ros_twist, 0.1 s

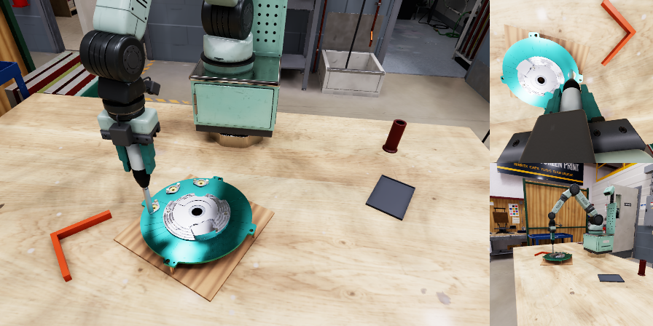R 444 -148 193, 0 0 -100, -2 -100 0, 35. Camera 916 107 600, -78 -6 -62, -11 99 3

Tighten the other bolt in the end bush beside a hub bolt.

twist: {linear: {x: 0.000, y: -0.001, z: -0.005}, angular: {x: 0.00, y: 0.00, z: 0.00}}
gripper: {position: 0.000}
